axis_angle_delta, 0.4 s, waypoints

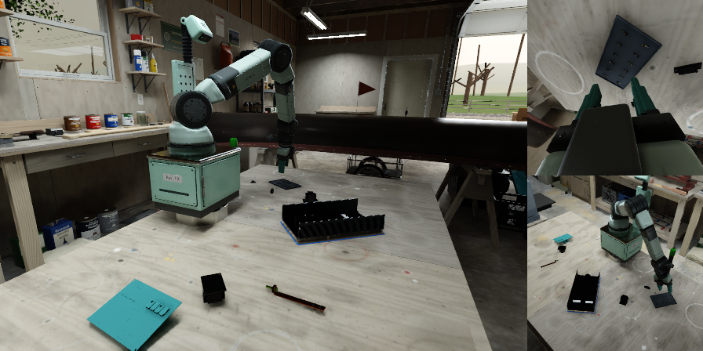R 133 487 92, -16 29 -94, 6 -95 -31, 56. Camera 613 -800 418, -40 88 -26, 91 42 1

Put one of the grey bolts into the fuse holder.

position: 0.5 -1.0 -1.1; rotation: 0.61 -0.42 0.67 23.5; gripper: 3.9
